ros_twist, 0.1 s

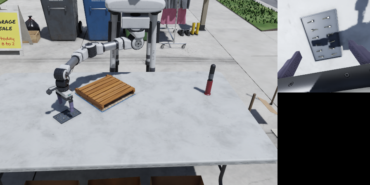R 736 -452 832, 0 0 -100, -71 -70 0, 110. Base. Camera 1972 -102 1727, -84 7 -54, 6 100 2

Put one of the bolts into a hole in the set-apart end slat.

twist: {linear: {x: 0.000, y: 0.000, z: 0.000}, angular: {x: 0.00, y: 0.00, z: 0.00}}
gripper: {position: 0.110}
cmd_vel: {linear: {x: -0.005, y: -0.025}, angular: {z: 0.00}}
